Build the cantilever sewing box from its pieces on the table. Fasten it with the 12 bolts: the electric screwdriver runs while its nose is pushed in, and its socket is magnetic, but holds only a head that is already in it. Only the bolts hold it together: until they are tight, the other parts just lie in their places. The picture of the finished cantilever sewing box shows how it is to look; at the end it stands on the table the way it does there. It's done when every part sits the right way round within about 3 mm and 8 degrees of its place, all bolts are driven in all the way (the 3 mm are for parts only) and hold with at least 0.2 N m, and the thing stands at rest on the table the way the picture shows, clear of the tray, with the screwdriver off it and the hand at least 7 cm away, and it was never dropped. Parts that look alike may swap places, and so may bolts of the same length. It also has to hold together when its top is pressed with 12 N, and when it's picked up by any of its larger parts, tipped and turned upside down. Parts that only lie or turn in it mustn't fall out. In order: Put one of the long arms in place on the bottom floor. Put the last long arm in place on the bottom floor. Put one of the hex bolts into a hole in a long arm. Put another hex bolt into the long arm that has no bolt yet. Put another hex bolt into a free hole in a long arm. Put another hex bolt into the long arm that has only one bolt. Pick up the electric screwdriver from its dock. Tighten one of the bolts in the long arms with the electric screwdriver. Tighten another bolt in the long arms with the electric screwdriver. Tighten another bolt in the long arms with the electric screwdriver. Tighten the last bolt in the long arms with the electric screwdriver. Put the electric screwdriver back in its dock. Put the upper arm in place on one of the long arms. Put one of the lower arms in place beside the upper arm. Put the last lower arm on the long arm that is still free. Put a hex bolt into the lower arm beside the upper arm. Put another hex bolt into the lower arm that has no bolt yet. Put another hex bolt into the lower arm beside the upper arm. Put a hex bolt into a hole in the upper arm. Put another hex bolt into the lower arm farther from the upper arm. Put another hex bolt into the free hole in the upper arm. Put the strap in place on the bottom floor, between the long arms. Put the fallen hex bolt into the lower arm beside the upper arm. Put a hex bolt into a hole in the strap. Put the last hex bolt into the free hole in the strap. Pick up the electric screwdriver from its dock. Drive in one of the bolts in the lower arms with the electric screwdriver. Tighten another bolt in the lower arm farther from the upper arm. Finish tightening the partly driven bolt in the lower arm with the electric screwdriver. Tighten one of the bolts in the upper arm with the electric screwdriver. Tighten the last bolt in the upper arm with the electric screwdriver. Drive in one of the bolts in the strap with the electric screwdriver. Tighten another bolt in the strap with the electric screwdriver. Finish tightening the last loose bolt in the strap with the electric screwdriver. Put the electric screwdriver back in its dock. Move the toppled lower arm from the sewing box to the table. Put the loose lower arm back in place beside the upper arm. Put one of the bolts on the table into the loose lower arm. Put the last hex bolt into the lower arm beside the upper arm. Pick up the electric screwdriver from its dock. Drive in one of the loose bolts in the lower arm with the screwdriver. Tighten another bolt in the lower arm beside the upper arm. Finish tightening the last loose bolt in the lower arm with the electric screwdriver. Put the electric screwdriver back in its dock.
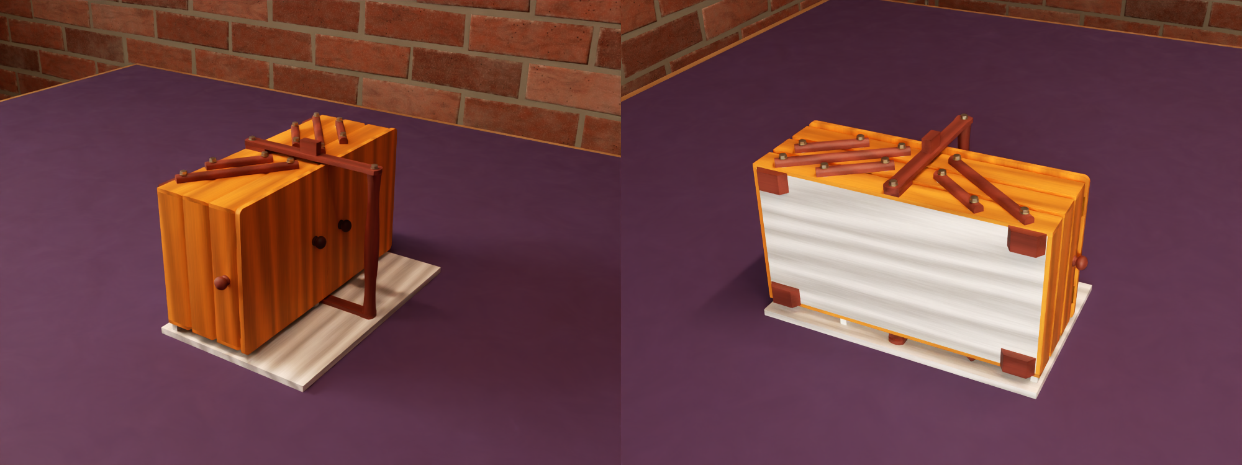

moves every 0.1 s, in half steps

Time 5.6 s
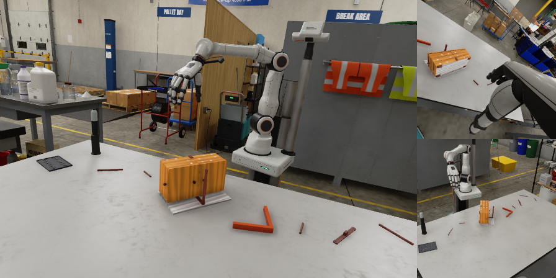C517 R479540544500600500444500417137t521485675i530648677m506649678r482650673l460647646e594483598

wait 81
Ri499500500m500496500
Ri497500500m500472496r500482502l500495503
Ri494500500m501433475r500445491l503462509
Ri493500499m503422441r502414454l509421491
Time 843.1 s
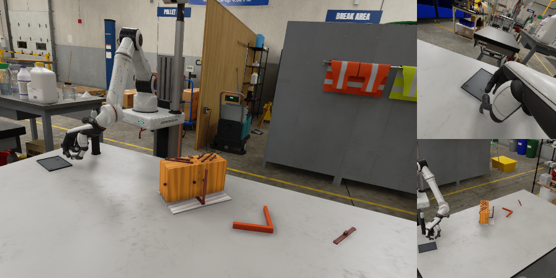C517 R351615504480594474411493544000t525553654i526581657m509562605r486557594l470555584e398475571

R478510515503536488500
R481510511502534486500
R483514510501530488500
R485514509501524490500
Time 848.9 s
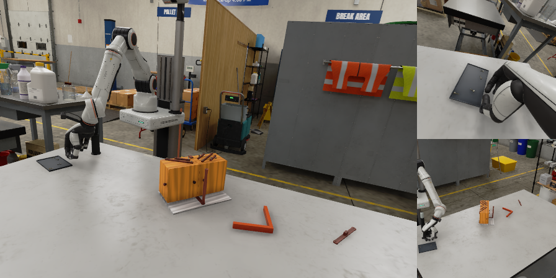C517 R347617509491596474429512569000t524553654i526581656m509562606r486558594l470555585e391475573

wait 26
R499498504
R489498510502498501500
R475500518
R463502523503496503500
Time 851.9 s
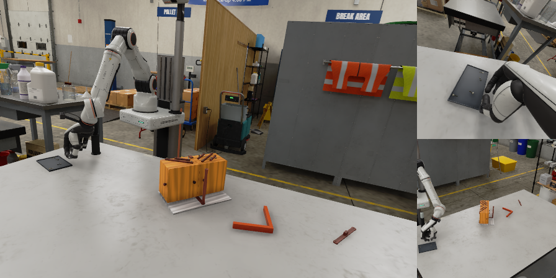C517 R345618511491596475428511569000t524553654i526581656m509562606r486558594l470555585e390474573

R458500526505494505500
R453500529504492507500
R448502532504492507500
R451502529503494505500
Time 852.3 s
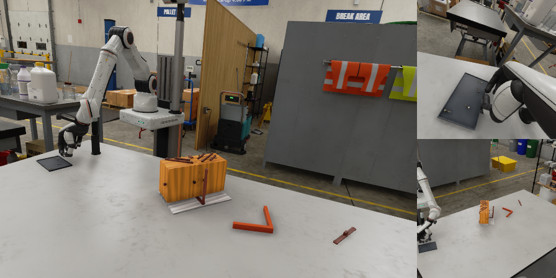C517 R334618517489597478424506564000t524553654i526581656m509562606r486558594l470555585e385474575

R458502526503496505500
R467500523503496505500
R475500516503496505500
R485498511
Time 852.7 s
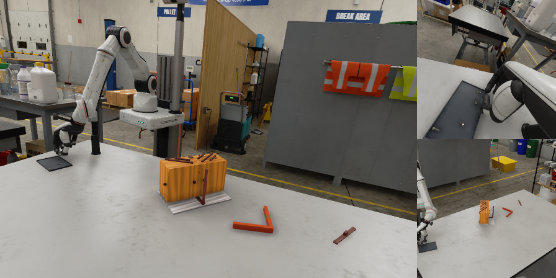C517 R327619522487597480421503562000t524553654i526581656m509562606r486558594l470555585e382474576

hold
hold
hold
hold
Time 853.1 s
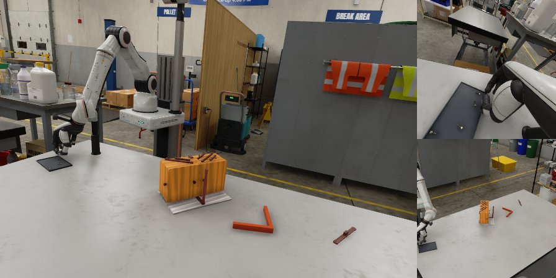C517 R326619522486597480421502562000t524553654i526581656m509562606r486558594l470555585e382474576

hold
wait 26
R497498497
R491498487498498499500
R486502484499496498500
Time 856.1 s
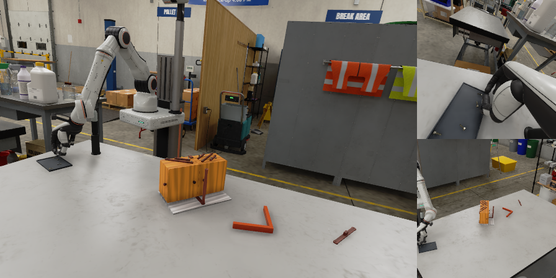C517 R325619520487597479421502561000t524553654i526581656m509562606r486558594l470555585e381474575

R487508486499496498500
R492510492499496498500
R497508497498498499500
R498504499
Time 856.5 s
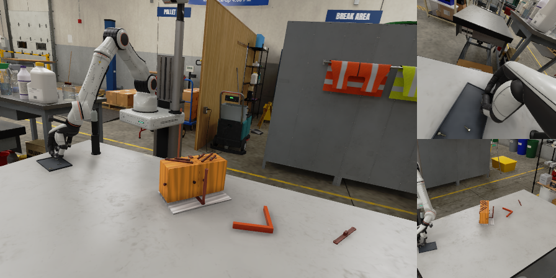C517 R323621518489597479420504559000t524553654i526581656m509562606r486558594l470555585e380476574

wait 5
R499500502
hold
hold
R501500502i500500501
hold
hold
hold
hold
Rt500505500i500495500
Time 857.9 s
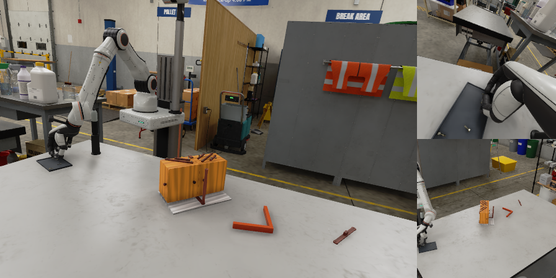C517 R323622518488597478420504559000t524552654i526580656m509562606r486558594l470555585e380476574

hold
hold
Rt500504500i500497500
Rt500499500i500499500m500500499r500500499l501500499
